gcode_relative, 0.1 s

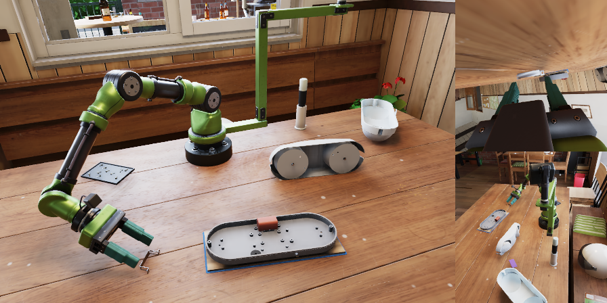R 422 -265 34, 47 73 -50, -84 54 0, 56. Camera 967 -203 556, -84 24 -49, 30 95 -5

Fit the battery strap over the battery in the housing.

G91 G1 X0.3 Y0.4 Z-3.3
